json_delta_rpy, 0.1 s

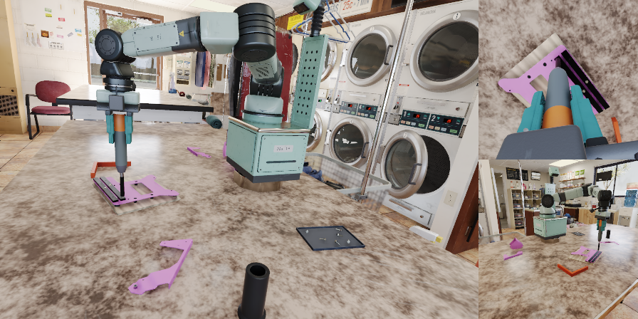R 491 96 197, -1 1 -100, 99 -17 -1, 30. Camera 500 835 371, -42 -86 -28, -91 41 10

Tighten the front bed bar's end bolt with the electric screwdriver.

{"arm": {"position": {"x": -0.2, "y": -0.4, "z": -1.3}, "rotation": {"roll": -0.2, "pitch": -0.2, "yaw": 0.0}, "grip": 0.00}}
